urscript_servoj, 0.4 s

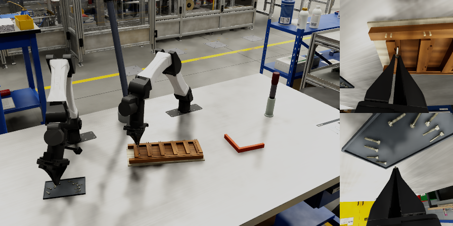R joints -23 3 121 27 102 21, 374 -456 47, 35 -37 -86, 73 68 0, 2. L joints 59 38 69 59 95 20, 292 -92 54, 20 -17 -96, 63 77 -1, 6. Camera 1417 -640 873, -75 47 -48, 52 85 2
servoj([-0.4080, 0.0506, 2.1164, 0.4786, 1.7729, 0.3637]) # right
rq_move(249) # right
servoj([1.0350, 0.6611, 1.1968, 1.0300, 1.6530, 0.3412]) # left
rq_move(235) # left

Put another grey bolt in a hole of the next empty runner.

rq_move(255) # right
servoj([1.0395, 0.6458, 1.2231, 1.0157, 1.6566, 0.3463]) # left
rq_move(245) # left
